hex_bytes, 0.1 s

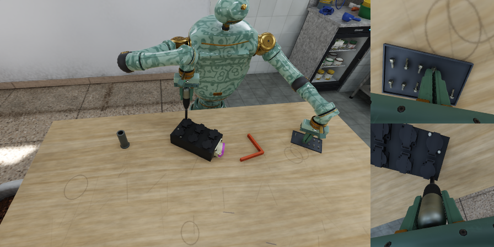R 9 571 726, 0 100 -2, -100 0 4, 34. L 642 782 631, 0 100 0, -88 0 47, 3. Base. Camera 797, 0 72 69, 100 -1 0

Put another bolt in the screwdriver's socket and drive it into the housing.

800800800800800800C71800800800800800800F5D800800800
